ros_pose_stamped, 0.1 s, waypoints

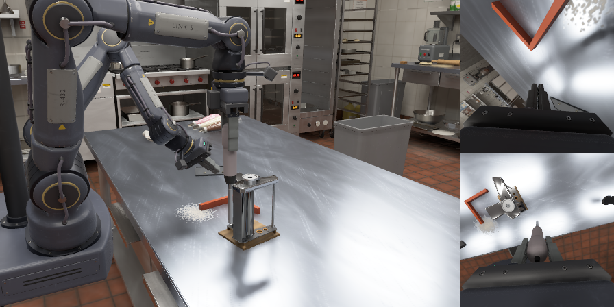R 404 -301 295, 0 -1 -100, -18 -98 1, 35. L 545 92 89, 75 0 -66, -50 66 -56, 2. Base. Camera 34 -1049 529, 42 86 -30, 90 -45 0
right_pose: {position: {x: 0.4039, y: -0.3009, z: 0.2950}, orientation: {x: 0.996, y: -0.090, z: 0.000, w: 0.005}}
right_gripper: {position: 0.0348}
left_pose: {position: {x: 0.5451, y: 0.0922, z: 0.0894}, orientation: {x: -0.375, y: 0.831, z: -0.169, w: 0.376}}
left_gripper: {position: 0.0018}
base: {forward: 0.0000, left: 0.0000, turn_left: 0.000}

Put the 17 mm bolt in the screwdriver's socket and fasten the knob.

right_pose: {position: {x: 0.4115, y: -0.2801, z: 0.3531}, orientation: {x: 0.990, y: -0.139, z: -0.001, w: 0.005}}
right_gripper: {position: 0.0248}
left_pose: {position: {x: 0.5358, y: 0.0621, z: 0.0973}, orientation: {x: -0.282, y: 0.832, z: -0.152, w: 0.452}}
left_gripper: {position: 0.0000}
base: {forward: 0.0000, left: 0.0004, turn_left: 0.000}
